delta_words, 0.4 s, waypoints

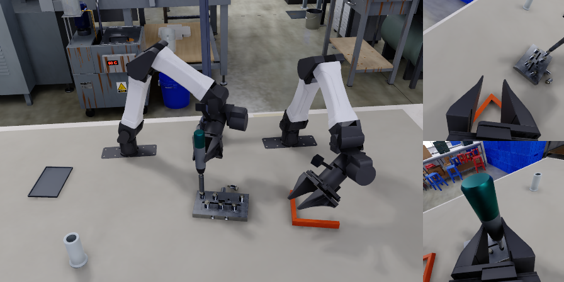R -42 668 858, -28 40 -87, -95 0 30, 30. L 220 737 751, -69 64 -35, -44 1 90, 40. Camera 847, -1 58 81, 100 1 0

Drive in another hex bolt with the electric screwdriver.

R left 2 down 1 away 1 tipaway 0 close 10 L tipaway 0
